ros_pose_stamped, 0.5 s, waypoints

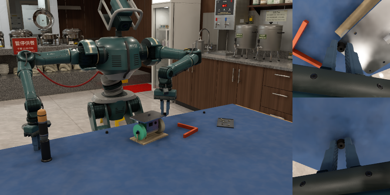R 287 -560 14, 0 0 -100, 71 -71 0, 15. L 459 57 136, -1 0 -100, -71 -70 1, 16. Base. Camera 1632 -723 590, -84 48 -26, 50 87 -1
right_pose: {position: {x: 0.2871, y: -0.5598, z: 0.0142}, orientation: {x: 0.924, y: 0.382, z: 0.001, w: 0.001}}
right_gripper: {position: 0.0150}
left_pose: {position: {x: 0.4593, y: 0.0571, z: 0.1356}, orientation: {x: 0.923, y: -0.384, z: -0.002, w: 0.002}}
left_gripper: {position: 0.0163}
base: {forward: 0.0000, left: 0.0000, turn_left: 0.000}

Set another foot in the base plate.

right_pose: {position: {x: 0.2868, y: -0.5588, z: 0.0202}, orientation: {x: 0.924, y: 0.382, z: 0.000, w: 0.001}}
right_gripper: {position: 0.0133}
left_pose: {position: {x: 0.4593, y: 0.0571, z: 0.1396}, orientation: {x: 0.924, y: -0.384, z: -0.001, w: 0.002}}
left_gripper: {position: 0.0257}
base: {forward: -0.0002, left: 0.0001, turn_left: 0.000}
